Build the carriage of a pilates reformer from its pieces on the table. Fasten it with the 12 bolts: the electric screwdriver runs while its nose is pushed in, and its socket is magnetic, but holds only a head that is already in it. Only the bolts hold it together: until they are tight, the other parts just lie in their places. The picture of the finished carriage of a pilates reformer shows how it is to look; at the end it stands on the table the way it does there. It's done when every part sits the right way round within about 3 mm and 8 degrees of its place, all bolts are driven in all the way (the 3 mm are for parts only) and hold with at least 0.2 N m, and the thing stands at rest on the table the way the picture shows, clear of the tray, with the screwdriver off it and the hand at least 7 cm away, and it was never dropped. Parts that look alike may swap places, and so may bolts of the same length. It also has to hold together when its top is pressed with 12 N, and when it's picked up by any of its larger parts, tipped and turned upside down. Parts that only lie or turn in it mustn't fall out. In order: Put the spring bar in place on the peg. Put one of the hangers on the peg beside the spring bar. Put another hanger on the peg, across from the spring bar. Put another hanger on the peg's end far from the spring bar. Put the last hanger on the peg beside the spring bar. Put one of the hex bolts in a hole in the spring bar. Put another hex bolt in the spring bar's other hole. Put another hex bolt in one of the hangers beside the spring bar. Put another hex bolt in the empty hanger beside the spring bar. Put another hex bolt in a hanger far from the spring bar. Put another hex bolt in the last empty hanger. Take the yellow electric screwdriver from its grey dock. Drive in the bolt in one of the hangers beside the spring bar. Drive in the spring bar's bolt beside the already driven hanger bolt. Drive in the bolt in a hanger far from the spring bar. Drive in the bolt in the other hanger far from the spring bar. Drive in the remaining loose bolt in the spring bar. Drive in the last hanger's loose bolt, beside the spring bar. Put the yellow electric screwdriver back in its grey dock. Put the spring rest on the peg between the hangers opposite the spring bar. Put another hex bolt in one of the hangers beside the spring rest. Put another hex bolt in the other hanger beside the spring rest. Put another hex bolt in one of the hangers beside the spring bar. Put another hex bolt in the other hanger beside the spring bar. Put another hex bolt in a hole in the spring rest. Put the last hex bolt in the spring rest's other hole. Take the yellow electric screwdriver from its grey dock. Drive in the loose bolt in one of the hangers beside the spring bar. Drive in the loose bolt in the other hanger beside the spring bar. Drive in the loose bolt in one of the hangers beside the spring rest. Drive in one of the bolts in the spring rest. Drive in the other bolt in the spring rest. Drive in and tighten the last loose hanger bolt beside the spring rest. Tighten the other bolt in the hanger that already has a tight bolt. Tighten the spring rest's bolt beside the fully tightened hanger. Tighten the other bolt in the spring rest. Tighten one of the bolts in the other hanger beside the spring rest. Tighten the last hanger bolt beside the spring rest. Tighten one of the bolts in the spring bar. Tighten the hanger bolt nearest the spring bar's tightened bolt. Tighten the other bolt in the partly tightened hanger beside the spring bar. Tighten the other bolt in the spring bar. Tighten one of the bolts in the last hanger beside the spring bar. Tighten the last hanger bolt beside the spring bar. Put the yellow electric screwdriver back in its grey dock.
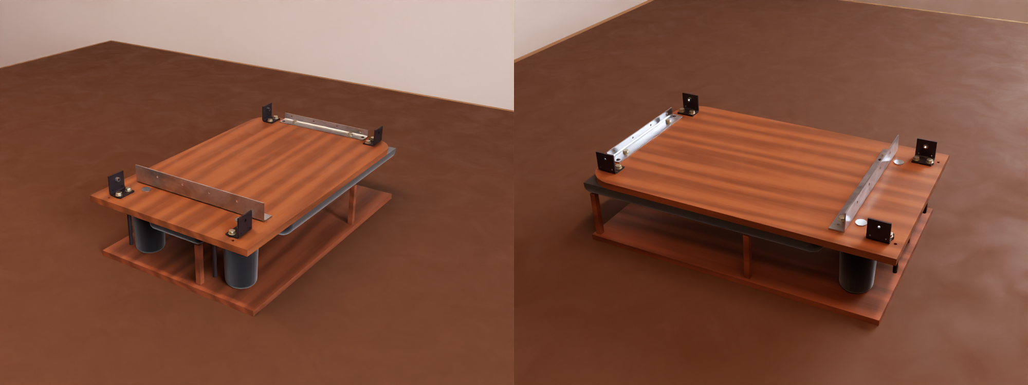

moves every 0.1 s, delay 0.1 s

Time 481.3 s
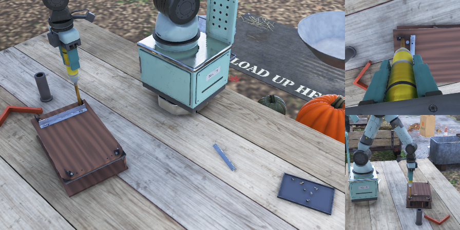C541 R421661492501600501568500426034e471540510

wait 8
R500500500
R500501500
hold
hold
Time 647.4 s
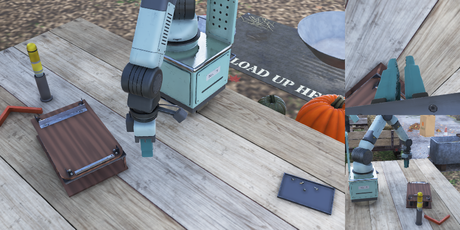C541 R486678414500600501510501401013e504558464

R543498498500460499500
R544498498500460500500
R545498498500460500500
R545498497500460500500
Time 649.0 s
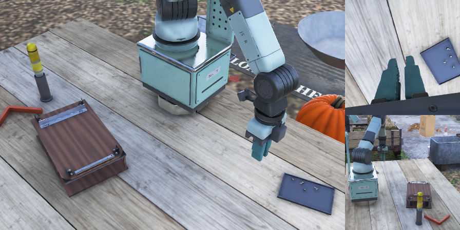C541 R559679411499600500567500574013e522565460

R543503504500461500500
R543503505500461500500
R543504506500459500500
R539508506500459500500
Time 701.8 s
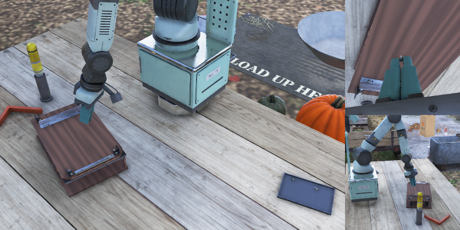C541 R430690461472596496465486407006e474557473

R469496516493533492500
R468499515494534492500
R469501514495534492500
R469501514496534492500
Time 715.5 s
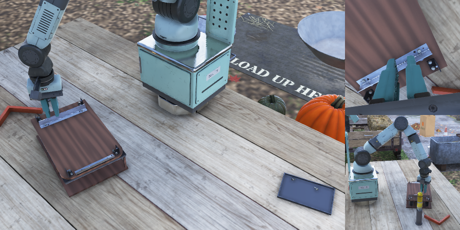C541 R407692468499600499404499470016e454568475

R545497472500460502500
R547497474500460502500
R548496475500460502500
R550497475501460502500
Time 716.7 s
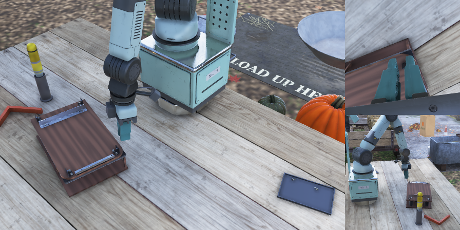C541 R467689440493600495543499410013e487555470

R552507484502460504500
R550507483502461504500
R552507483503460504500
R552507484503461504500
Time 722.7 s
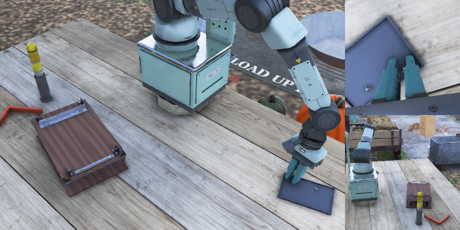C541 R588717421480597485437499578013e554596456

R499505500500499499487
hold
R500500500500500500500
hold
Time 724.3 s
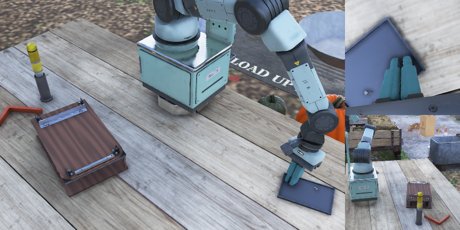C541 R587718421481597485437500578006e554597456

R476486497498516496500
R463486497498524494500
R455487498498530492500
R449487498498534491500
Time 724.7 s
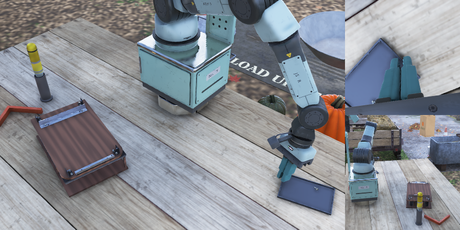C541 R579713420483598486454505589006e549589456

R449488501499534492500
R448489503499534493500
R447490505500535493500
R449491507500535493500
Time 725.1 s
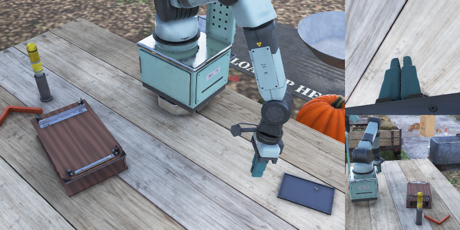C541 R557708420489599490502510599006e537578456

R447491508501536493500
R449491510501535493500
R448491511502535494500
R447491514502535495500
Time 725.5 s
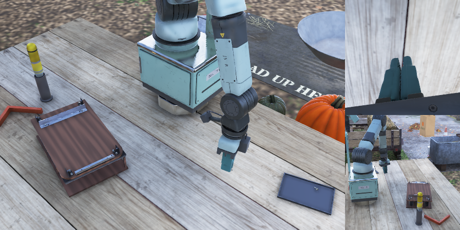C541 R537704423495600495550507586006e523570456

R448493516503534495500
R448493517503535495500
R448493517504535495500
R450493517505535496500
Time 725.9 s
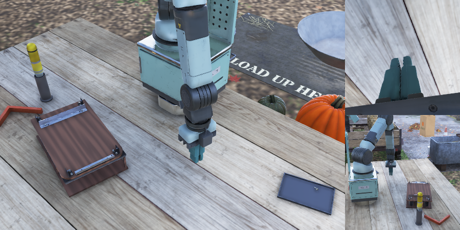C541 R515700430501600499586500551006e505565458

R449493518505535496500
R449494519505535496500
R449496519506535497500
R450497518507535497500
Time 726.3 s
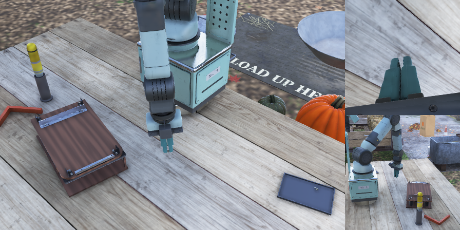C541 R494698437508600503600492503006e485562463

R448497519507535498500
R449498520507535498500
R450499520508534498500
R450500522509534499500
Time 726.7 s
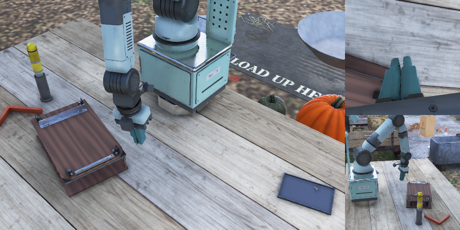C541 R473696445514599507588491454006e470562470

R452501523509534499500
R460504521508529500500
R470507517506523500500
R482509511504514500500
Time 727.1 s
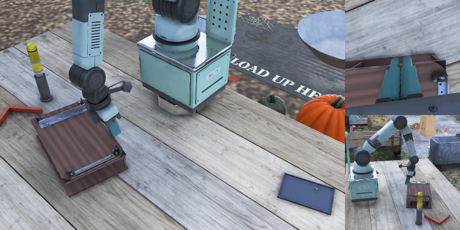C541 R455697453520597511558497419006e460564474

R491509505502506500500
R497506502
R499503501500500500514
R500501500500500500508
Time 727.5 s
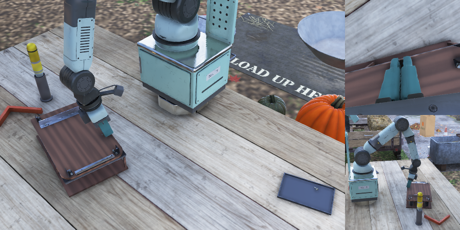C541 R449700456522597512547501412006e456567474

hold
hold
R500500500500501501500
R498500499499504504500
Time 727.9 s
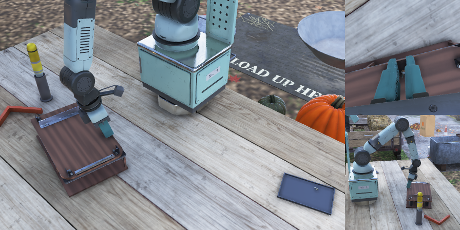C541 R449700456522597512547501412014e456568473

R494499498498508507500
R491499497496512511500
R488499496495514513500
R489499496495514512500
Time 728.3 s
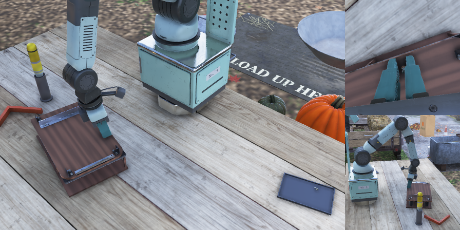C541 R447700456514599508538502407014e459566473

R491499497496511509500
R495499498497506506500
hold
hold
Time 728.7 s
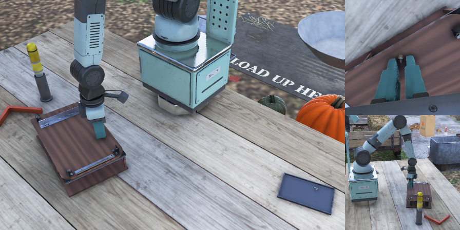C541 R444700454501600501523500403014e463564472

hold
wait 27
R501500500500501502500
R501500500500502505500
R501500500499504510500
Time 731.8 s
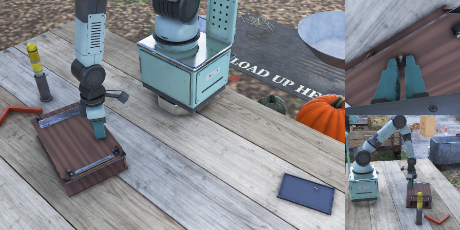C541 R444700454500600500522500403014e464564472

R501499501499506517500
R501498501498507522500
R501497500497507525500
R501497500496507527500
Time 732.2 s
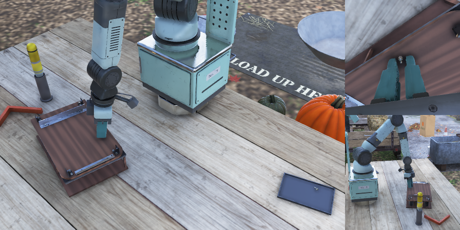C541 R444700455479598500515503401014e479564464

R501497501497505527500
R501497501497504528500
R501497501497503528500
R502498501497502528500
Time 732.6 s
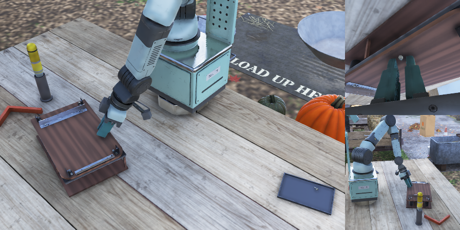C541 R444698455445583498506502400014e509575451

R501498501498501527500
R501498500499500526500
R501498500499500524500
R502499501499500521500e570583533
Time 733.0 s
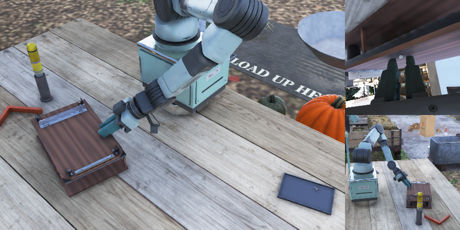C541 R444697455418557497504500400014e545602449

R502500500499499517500
R502502499499499514500
R501502500499500512500e508523508
R501501502500501509500
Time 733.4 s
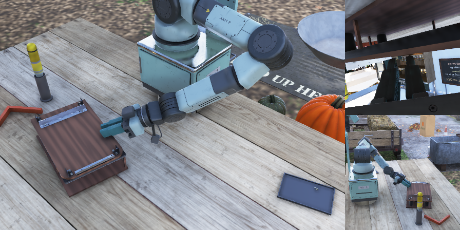C541 R445697455406534495505500400014e566629460

R500500502500501506500
R500501501500500503500
hold
hold
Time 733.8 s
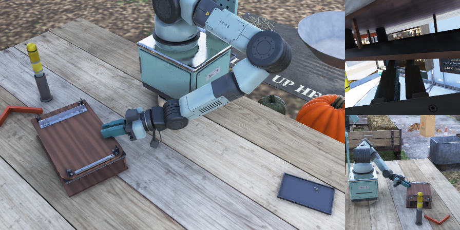C541 R445697455403525495505500400014e566631460

hold
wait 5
R500500500500500500486
hold
hold
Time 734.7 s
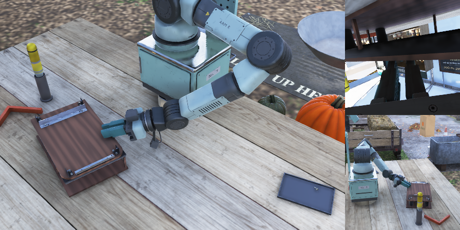C541 R445697455403525495505500400009e566631460

hold
hold
R501499500
R501497499499501499500
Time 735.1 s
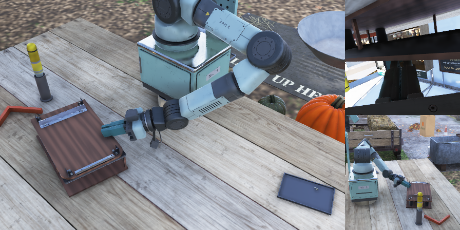C541 R445697455403525495505500400006e566631460

R500494497495502494500
R500493493491503487500e510493509
R501494492490504484500e510492509
R502495494491505485500
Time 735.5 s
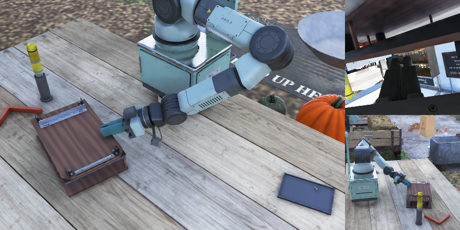C541 R446695453407536495501491400006e567628461

R501496496491505486500e468442475
R501498494491505485500
R501498491489507481500e441423476
R501498487487510477500
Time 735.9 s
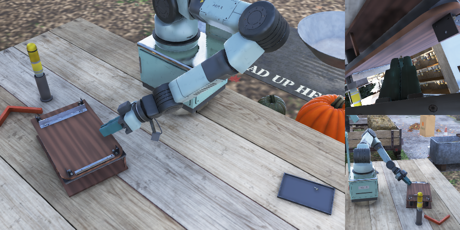C541 R446694451416554497491480403006e558609455

R501497486486513474500
R502497486486515473500
R501497486488517472500
R501497486490517472500
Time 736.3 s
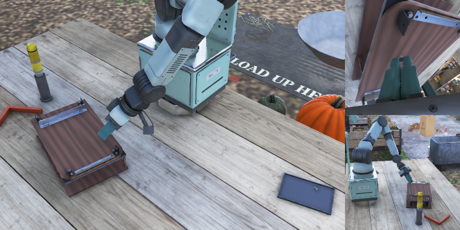C541 R447693446440580497463469412006e528579452

R501498486492518472500
R502499486493519473500
R502500485495520473500e464497502
R503500485497519475500
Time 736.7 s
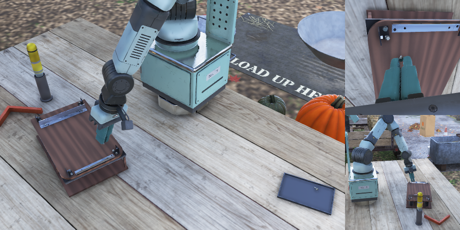C541 R448692440474597499432481429006e507567456

R502501488499515480500
R501501492500510486500
R501501495500506492500
hold
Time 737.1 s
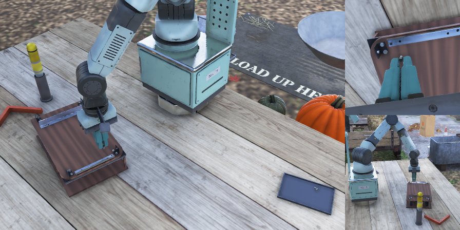C541 R448693436500600500417500444006e497569455

hold
hold
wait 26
R500501499
R501504498
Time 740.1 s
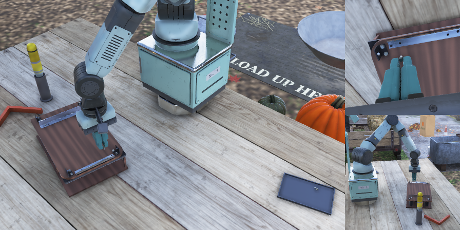C541 R449693435501600500416501445006e496570454

R502508497
R504512495
R504513494
R503510495
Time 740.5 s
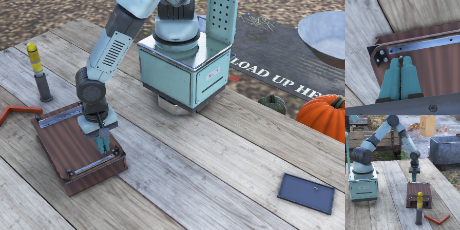C541 R450696434501600500416501445006e495572453

R502506497
R501503499
hold
R500501500
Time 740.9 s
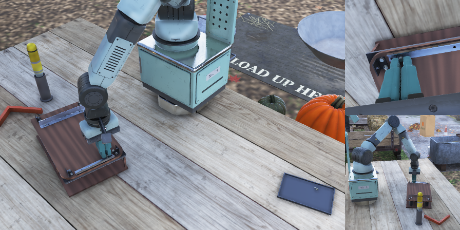C541 R450699433501600500416501445006e495574451

R500501500
R500502500
hold
R500501500
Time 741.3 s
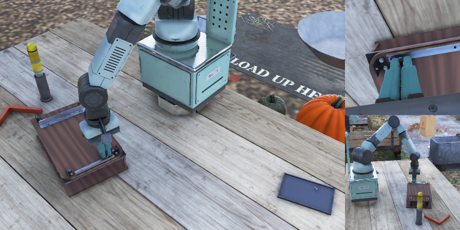C541 R450699433501600500416501445006e495574451

hold
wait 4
Re486493507
hold
hold
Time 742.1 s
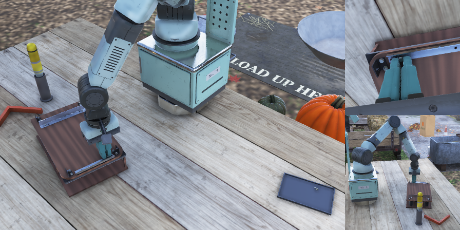C541 R450699433501600500416501445006e493574452

hold
hold
R500501500
R500502500
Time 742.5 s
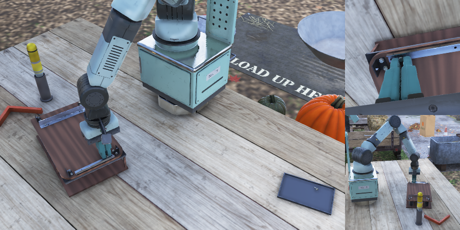C541 R450699433501600500416501445006e491573453

R500502500
R500502500
hold
hold
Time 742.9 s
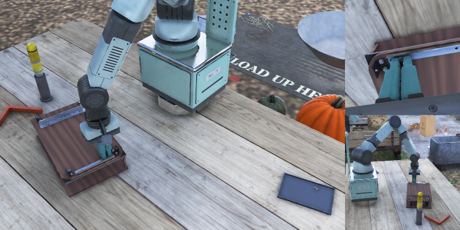C541 R450700433501600500416501445006e491573453

hold
hold
hold
hold
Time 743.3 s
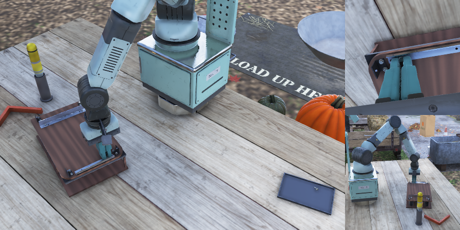C541 R450700433501600500416501445006e491573452

R500501500
hold
hold
hold
hold
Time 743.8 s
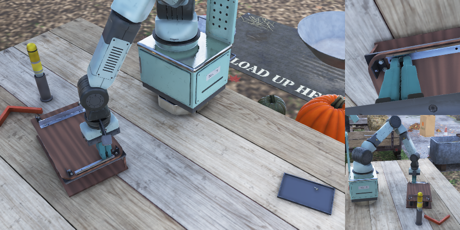C541 R450700433501600500416501445006e491573452

hold
Re492497503
hold
hold
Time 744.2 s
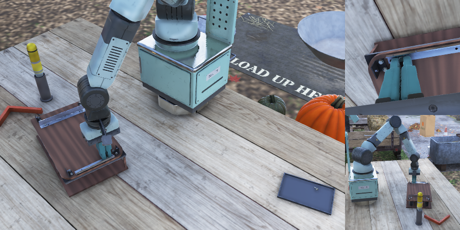C541 R450700433501600500416501445006e490573453

R500501500
R500501500500500500514
R500501500500500500510
hold
